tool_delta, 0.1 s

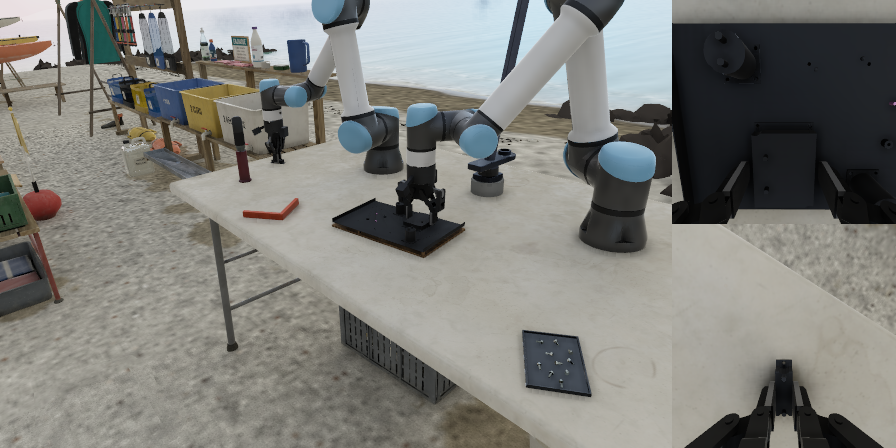R -270 559 1922, 0 100 0, 37 0 93, 16. L 200 550 1239, 1 100 0, -73 0 69, 70. Camera 590, -2 41 91, 100 6 0

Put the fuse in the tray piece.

R500500487500500500494 L500500492500500500500
